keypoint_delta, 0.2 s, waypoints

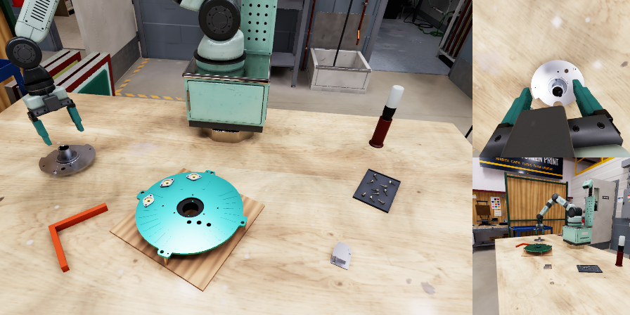R -473 493 707, 18 97 -13, -67 2 -74, 80. Camera 600, 2 62 78, 100 -3 0

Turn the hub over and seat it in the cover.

R481510510501501496501499497
